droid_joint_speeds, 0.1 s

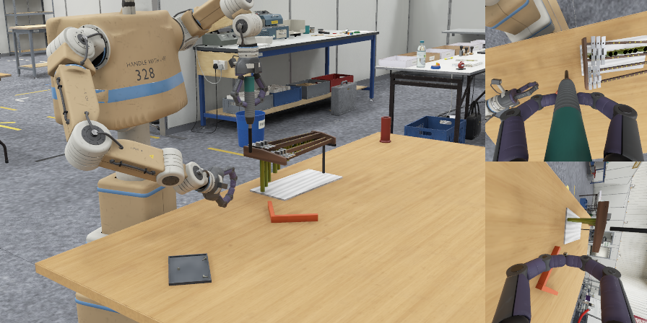R joints 36 37 -69 88 -28 16 35, 357 -38 90, 11 92 -38, 9 37 92, 0, tips 0 -8 129, 0 5 130. L joints 124 8 -109 104 -68 29 71, 351 98 298, 0 0 -100, 43 90 0, 24, tips 0 22 130, 0 -19 131. Torso joints 541. Base. Camera 1088 -1554 640, -40 87 -27, 91 41 -3

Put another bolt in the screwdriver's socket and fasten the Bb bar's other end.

[-0.41, -0.31, 0.29, -0.10, 0.23, -0.01, 1.00, 1.00, 0.000, 0.000, 0.000, 0.000, 0.000, 0.000, 0.00, 0.00, 0.00, 0.00, 0.00, 0.00, 0.00, 0.93, 0.000, 0.000, 0.000, 0.000, 0.000, 0.000, 0.000, 0.000, 0.000, 0.00]
